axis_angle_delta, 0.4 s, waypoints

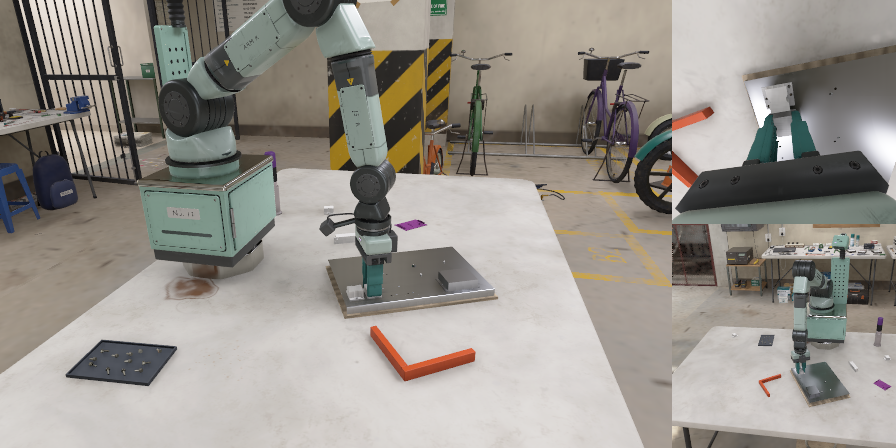R 395 -114 799, -1 0 -100, -44 90 0, 23. Camera 550 -932 1271, -25 89 -37, 97 26 -2

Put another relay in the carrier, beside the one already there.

position: 0.0 0.0 -0.2; rotation: 0.75 0.64 -0.15 0.1; gripper: 3.8
